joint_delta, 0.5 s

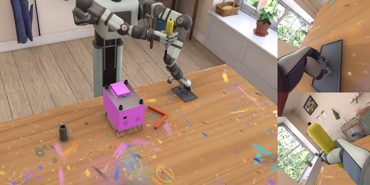R joints 132 11 46 97 -20 26 41, 555 152 481, 2 100 3, 100 -2 0, 0, tips 12 48 97, 17 37 103, 4 32 100, -10 37 101. L joints 102 22 27 101 58 29 46, 483 323 5, 3 4 -100, -57 -82 -5, 4, tips 14 -27 90, 15 -52 92, 5 -36 62, -8 -34 56. Torso joints 726. Base. Camera 1753 -579 1218, -71 32 -63, 37 93 7

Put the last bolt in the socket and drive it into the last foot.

R501499500498503497502501t506514492i498485492m500500500r500499499 L487496498487492503497501t500500500i500500500m500500500r500500500 B500500500
